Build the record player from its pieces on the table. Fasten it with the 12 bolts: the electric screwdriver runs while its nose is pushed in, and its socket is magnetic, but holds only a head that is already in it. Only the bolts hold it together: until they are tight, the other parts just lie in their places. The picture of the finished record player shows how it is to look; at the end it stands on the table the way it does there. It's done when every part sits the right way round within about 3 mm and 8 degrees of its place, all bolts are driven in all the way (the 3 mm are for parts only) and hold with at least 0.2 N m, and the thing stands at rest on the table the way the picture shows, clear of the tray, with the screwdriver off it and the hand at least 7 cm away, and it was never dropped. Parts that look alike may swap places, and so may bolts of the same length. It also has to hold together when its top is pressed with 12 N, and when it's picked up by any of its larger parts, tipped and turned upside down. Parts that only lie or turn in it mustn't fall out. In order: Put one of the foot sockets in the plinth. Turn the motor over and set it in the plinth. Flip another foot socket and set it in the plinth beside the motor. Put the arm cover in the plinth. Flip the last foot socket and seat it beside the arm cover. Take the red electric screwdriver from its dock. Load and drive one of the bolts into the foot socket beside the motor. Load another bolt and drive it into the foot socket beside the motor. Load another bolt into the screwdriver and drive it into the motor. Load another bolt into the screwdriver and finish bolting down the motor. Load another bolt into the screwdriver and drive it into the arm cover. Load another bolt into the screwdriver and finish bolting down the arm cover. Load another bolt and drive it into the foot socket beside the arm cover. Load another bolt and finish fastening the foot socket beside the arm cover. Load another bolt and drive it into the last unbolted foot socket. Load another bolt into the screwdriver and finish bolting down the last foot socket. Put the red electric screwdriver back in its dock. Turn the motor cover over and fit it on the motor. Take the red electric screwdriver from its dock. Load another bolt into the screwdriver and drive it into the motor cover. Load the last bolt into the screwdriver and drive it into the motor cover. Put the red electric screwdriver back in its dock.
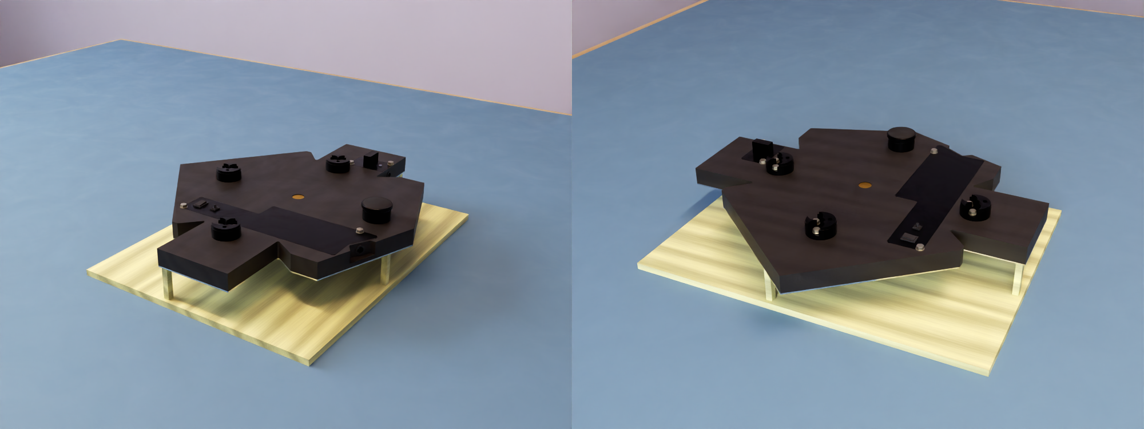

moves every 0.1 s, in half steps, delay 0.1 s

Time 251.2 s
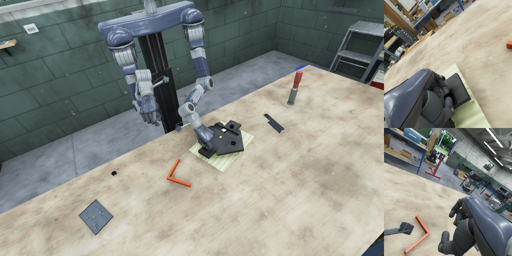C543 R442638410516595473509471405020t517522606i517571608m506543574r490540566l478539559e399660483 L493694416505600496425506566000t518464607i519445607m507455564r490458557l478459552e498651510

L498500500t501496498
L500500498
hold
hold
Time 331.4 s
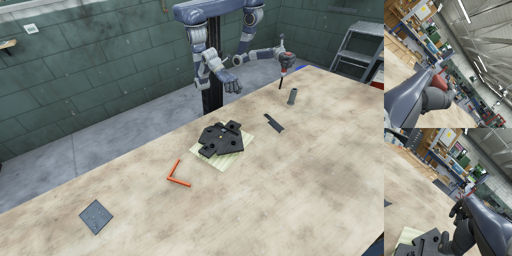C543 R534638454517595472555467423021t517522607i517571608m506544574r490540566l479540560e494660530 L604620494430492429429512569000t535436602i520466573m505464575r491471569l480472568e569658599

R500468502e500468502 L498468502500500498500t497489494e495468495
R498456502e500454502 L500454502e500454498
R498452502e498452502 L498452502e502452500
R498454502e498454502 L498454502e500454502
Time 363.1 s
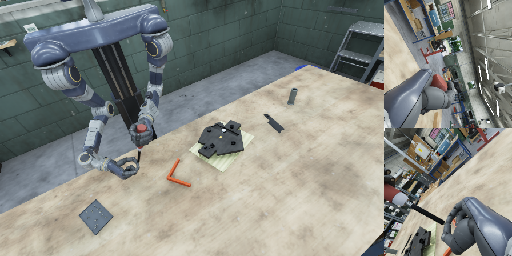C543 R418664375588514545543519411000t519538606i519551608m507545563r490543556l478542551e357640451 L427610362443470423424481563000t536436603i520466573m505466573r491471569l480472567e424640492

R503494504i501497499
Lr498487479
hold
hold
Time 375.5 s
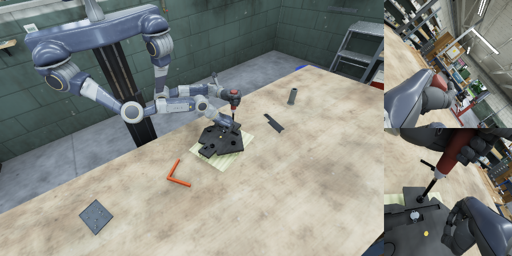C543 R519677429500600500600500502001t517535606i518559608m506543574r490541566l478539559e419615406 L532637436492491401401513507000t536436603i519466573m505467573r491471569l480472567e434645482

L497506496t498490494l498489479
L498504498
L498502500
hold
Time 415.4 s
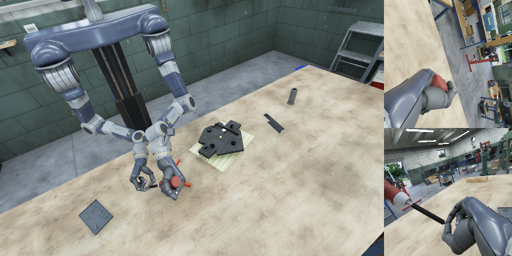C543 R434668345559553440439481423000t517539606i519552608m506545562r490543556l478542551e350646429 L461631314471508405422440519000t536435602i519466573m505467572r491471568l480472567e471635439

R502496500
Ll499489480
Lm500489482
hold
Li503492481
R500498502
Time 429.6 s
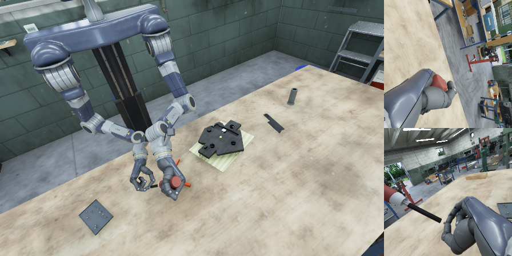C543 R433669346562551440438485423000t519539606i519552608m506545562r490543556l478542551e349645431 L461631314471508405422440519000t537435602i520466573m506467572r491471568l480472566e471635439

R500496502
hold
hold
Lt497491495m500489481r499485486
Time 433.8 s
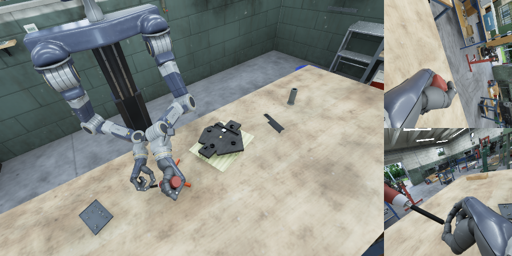C543 R434668345562551441438485423000t518539606i520552607m506545562r490543556l478542551e349645430 L461631314471508405422440519000t536435602i520466573m506467572r491471568l480472567e471635439

R502496500 Ll499489480
R504494499
hold
Rt500504498
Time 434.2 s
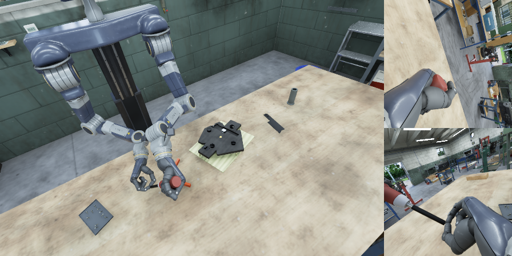C543 R435668345562551441438485423000t518539605i520552607m506545562r490543556l478542551e349646429 L461631314471508405422440519000t536435602i520466573m506467572r491471568l480472566e471635439

hold
hold
Ll498489480
Lr499485485
hold
hold
Lt498491494
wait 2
Lm499489482
R498498502
R496500503
R494504503t501504498
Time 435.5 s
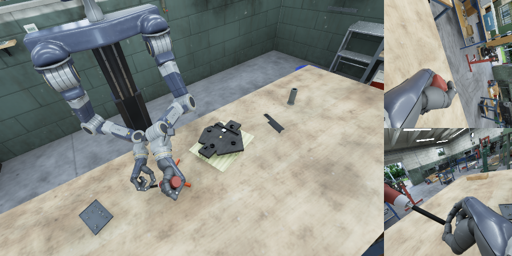C543 R435668345562551440438485423000t517539606i520552607m506545562r490543556l478542551e349645430 L461631314471508405422440519000t537435602i520466573m505467572r492471568l480472566e471635439

R495506505
L500496502502500500500t497491494m500489482r498485486
R499502504
hold
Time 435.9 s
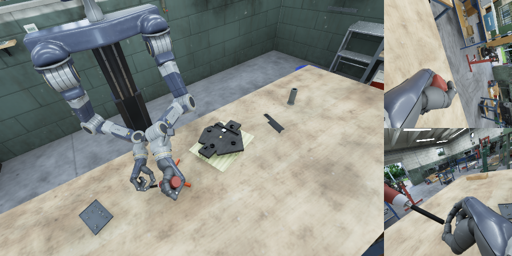C543 R434669345562551440438485423000t518539606i520552607m506545562r490543556l478542551e349645430 L461631314471508405422440518000t537435602i520466573m505467572r491471568l480472566e471635439

hold
hold
Lt497491495
Lm501489482
hold
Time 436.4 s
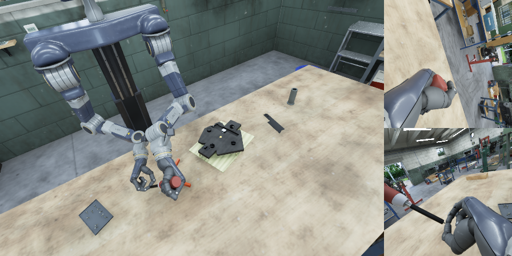C543 R434669346562551441438485423000t518539606i520552607m506545562r490543556l478542551e349645430 L461631314471508405422440519000t536435602i520466573m506467572r491471568l480472566e471635439

hold
Ll498489481
hold
hold
Ri500497499
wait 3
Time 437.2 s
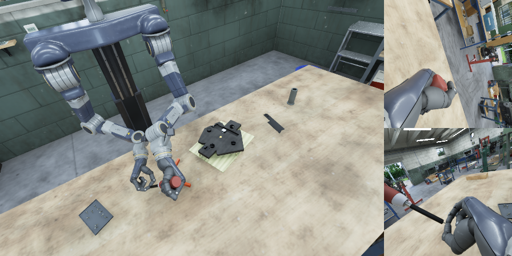C543 R434669346562551441438485423000t518539606i519552608m506545562r490543556l478542551e349645430 L461631314471508405422440519000t536435602i520466573m506467572r491471568l480472567e471635439

Rt501505497 Lm500489481
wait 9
Lr498486485
hold
hold
Lt498490494
hold
L498498502502500502500
R500500502t500503498i500498499
R498500502t500501500i500499500 L500496502t497490493
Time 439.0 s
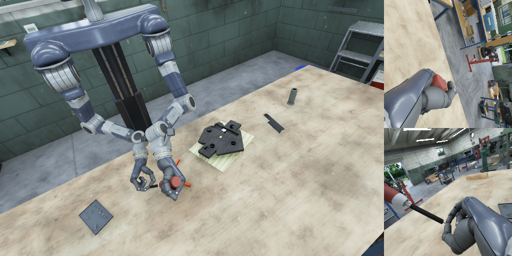C543 R434669346562551440438485423000t518539606i519552608m506545562r490543556l478542551e349645430 L461631314471508405422440519000t537435603i520466573m506467572r491471568l480472566e471635439

Rt500499500i500501500 Lm499489482
R496502503t500497500i500503500 L502494500
R494502503t500496500i500504500 L504494499
R491500507t500497500i499506500m500500502r500499501l500499501 L506492499l499489480
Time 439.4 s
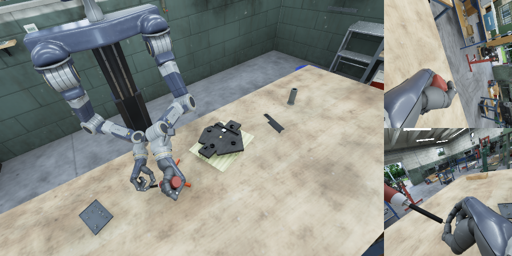C543 R434669346562551441438485423000t518538606i519554608m506545562r490543556l478542551e349645431 L462631313471508405423440519000t537435602i520466573m505467572r491471568l480472566e471635438

R486496512m500499506r500497503l501497503 L506490501r499485486
R479492519m500499508r500500505l500498505 L509488507502498498500m500489482
R473486524m500499507r500499504 L515488520499498496500
R472486526m500498504r500500507l500500503 L524492541499498494500
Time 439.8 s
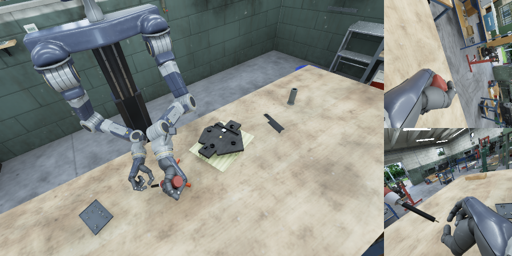C543 R430668349562551441438485423001t518536606i518559608m506543569r490541559l478539554e345644436 L464629314472508405422440518000t537435602i520466573m505467572r491471568l480472566e471635439

R477488526m500499503r500499505 L533496558497498490500
R487492518m500500502r500500504l501500502 L537498575496498488500
R496496511500500500500r500500502 L541500585496496486500m501489482e480534586
R506498513501494504500m500501501l500500502 L543498589494496485500l498490481
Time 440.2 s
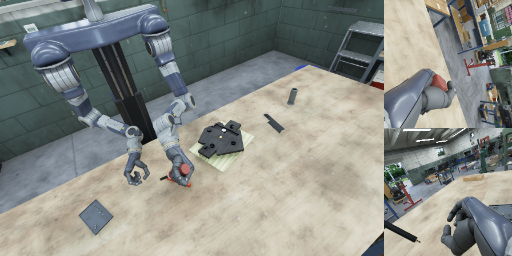C543 R426666353562551441439485423000t518535606i518559608m506542573r490540565l479539557e342642441 L471628328474508404417447518000t537435602i520466573m505467572r492471568l480472566e469642455

R520502523499488508500m500501501l500500502 L544498591494496485500
R536504537498480514500m500501501 L546498594494496487500
R549504547499474520500 L549498596494496487500
R559506560500468526500e504506487 L548498592494494485500
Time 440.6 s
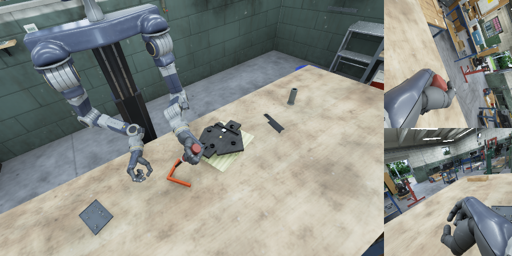C543 R432667359564556448449480416001t518535606i518559608m506543574r490540566l479539559e342642439 L482628348477506403411457518000t537435602i520466573m506467572r492471568l480472566e453647474

R566508567498462529500 L543498587494494485500
R569506569498460529500 L543500585494496487500
R569504569498462529500 L545500588496496484500
R570504566498462531500 L546498590496496484500r498485486
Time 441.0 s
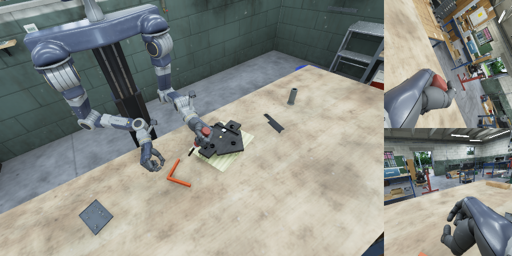C543 R447669374563569465480471406001t518535606i518559608m506543574r490540566l479539559e344644433 L493628367482503402407468516000t537435602i520466573m506467572r492471568l480472566e434645484

R574506564498460531500 L543498589496496484500
R572506564498460529500 L543502587494496485500t497491495m500489481
R568506567498462529500 L541504585494496485500
R569508569498462531500 L543500587496496484500
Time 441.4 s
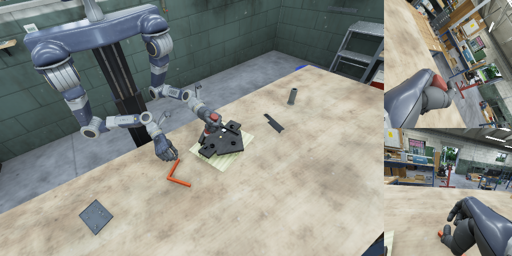C543 R463671389553582481515469406001t518535606i518559608m506543574r490540566l479539559e355647418 L503629386486500401403480514000t537435602i520466573m506467572r491471568l480472566e427641492

R573510568498462531500 L543498589496496484500
R575510568500460530500 L543498589494496485500
R573508568500460528500 L541498589494496485500l499489480
R573508570500462528500 L544496591494496485500
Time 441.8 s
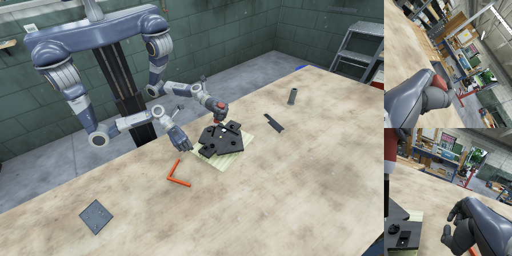C543 R479674404536593493548475416001t518535606i518559608m506543574r490540566l479539559e376643402 L513629406489498401401491511000t537435603i519466573m506467572r491471568l480472566e423639493

R573508568500462530500 L543496589494496485500t497491494m499489482
R575506568500462530500 L545498584494498485500
R573506568500462528500e606440505 L542500581494498485500
R568506561500466524500 L533508572494496487500t497491494m500489482
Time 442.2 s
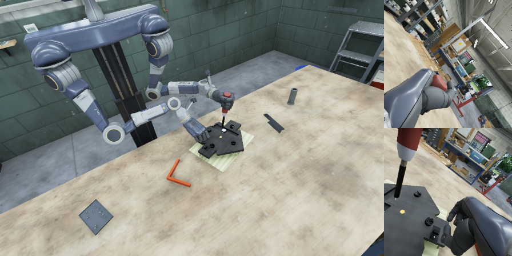C543 R495677420515599499574488434001t518535606i518559608m506543574r490540566l479539559e400631400 L524629425491494401400503508000t536435602i519466573m505467572r491471568l480472566e426642485

R558506550499472520500 L523518557497498490500l499489481
R536504537500480514500 L511524535499498494500
R518500524501488508500 L505524518
R505500509 L499520508
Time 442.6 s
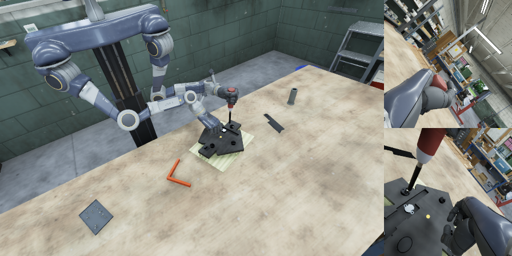C543 R505678430500600500586500449001t518535606i518559608m506543574r490540566l479539559e412623406 L529634436493492401401509506000t536435602i519466573m505467572r491471568l480472566e429644482

L498514502
hold
hold
L496498501502500498500
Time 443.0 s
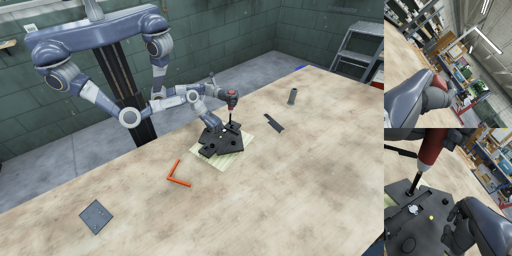C543 R506678431500600500587500450001t518535606i518559608m506543574r490540566l479539559e413622406 L529637436493492401401509506000t536435602i519466573m505467572r491471568l480472566e430644481

hold
Ll498489481
hold
L498496500500500500500
Lm501489482
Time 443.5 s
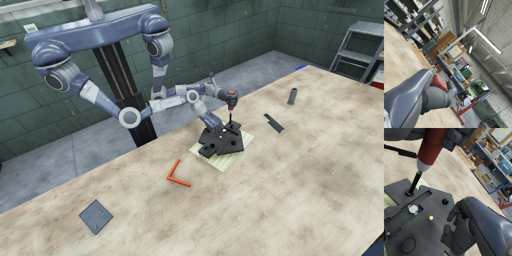C543 R506678431500600500587500450001t518535606i518559608m506543574r490540566l479539559e413622406 L529637436493492401401510506000t536435602i519466573m505467572r491471568l480472566e430644481

hold
L496498501
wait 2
Ll499489481
Lm500489482
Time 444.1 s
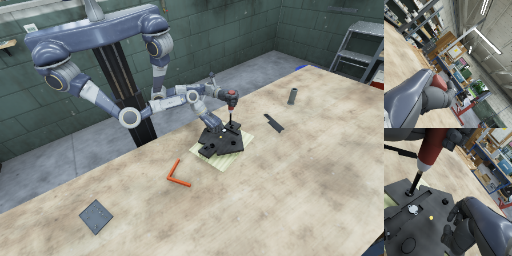C543 R506678431500600500587500450001t518535606i518559608m506543574r490540566l479539559e413622406 L529637436493491401401510506000t536435602i519466573m506467572r491471568l480472566e430644481

hold
hold
hold
hold
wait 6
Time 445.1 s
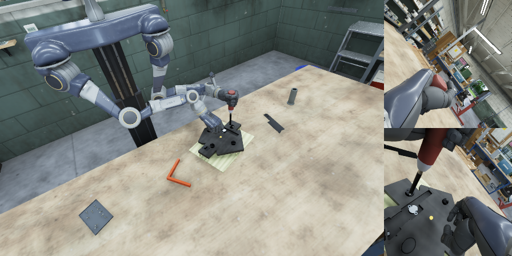C543 R506678431500600500587500450001t518535606i518559608m506543574r490540566l479539559e413622406 L529637436493491401401510506000t536435602i519466573m506467572r491471568l480472566e430644481

hold
hold
Lm500489483
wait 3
L498498500
L498500500l498489481
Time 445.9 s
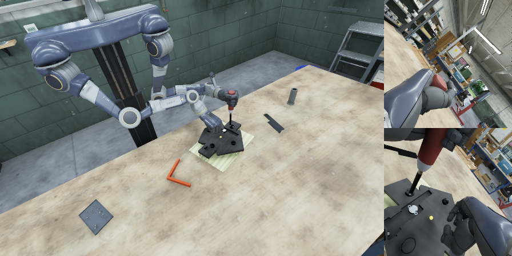C543 R506678431500600500587500450001t518535606i518559608m506543574r490540566l479539559e413622406 L529637436493491401401510506000t536435602i519466573m505467572r491471568l480472566e430644481

L500502500
L500502498
L498502498
L498502498
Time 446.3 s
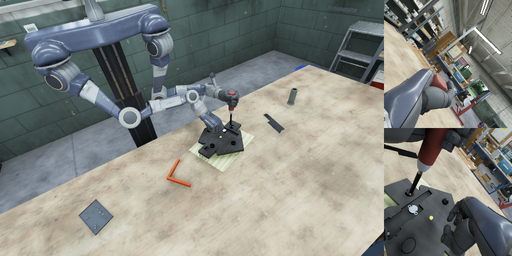C543 R506678431500600500587500450001t518535606i518559608m506543574r490540566l479539559e413622406 L530638436493491401401510506000t536435602i519466573m505467572r491471568l480472566e430644481

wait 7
Ll499489481
hold
hold
hold
L496500501
L496502501
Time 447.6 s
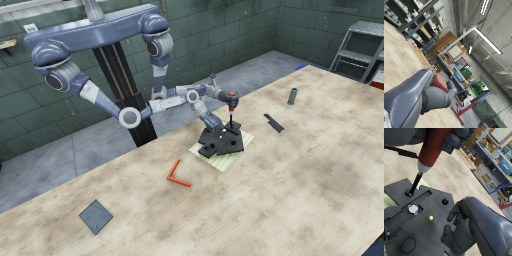C543 R506678431500600500587500450001t518535606i518559608m506543574r490540566l479539559e413622406 L530638436493491401401510506000t536435602i519466573m505467572r491471568l480472566e430644481

L496502501
L498500500
Lr498486486
hold
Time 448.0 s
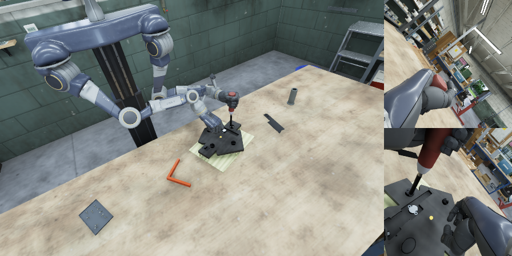C543 R506678431500600500587500450001t518535606i518559608m506543574r490540566l479539559e413622406 L530639436493491401401510506000t536435602i519466573m505467572r491471568l480472566e431644481

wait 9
L496500501l498489482
L496502501
L496502501
L496500501
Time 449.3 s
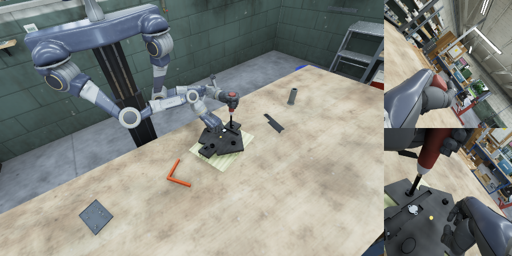C543 R506678431500600500587500450001t518535606i518559608m506543574r490540566l479539559e413622406 L530640436493491401401510506000t536435602i519466573m505467572r491471567l479472566e431644481

L496500501
L496502501500500500500t498492495
L496502501
Ll499489481
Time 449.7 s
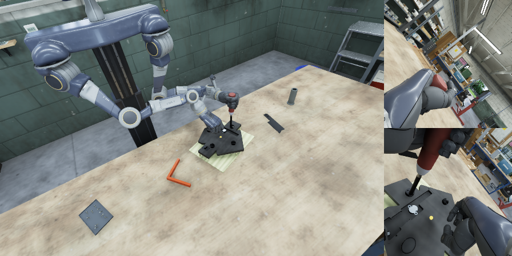C543 R506678431500600500587500450001t518535606i518559608m506543574r490540566l479539559e413622406 L530640436493491401401510506000t537435602i519466573m505467572r491471567l480472566e431644481

L500502500
L500502502
L499502504
Lr499485486
L496502503
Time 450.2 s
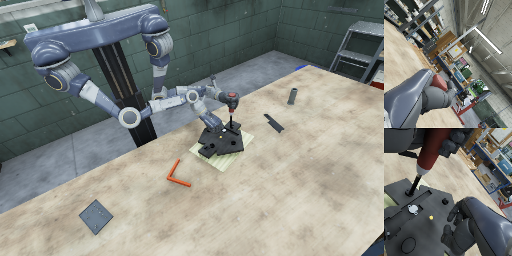C543 R506678431500600500587500450001t518535606i518559608m506543574r490540566l479539559e413622406 L530640436493491401401510506000t537435602i519466573m505467572r491471567l480472566e431644480

L494502503
L494502501
L498502500
hold
hold
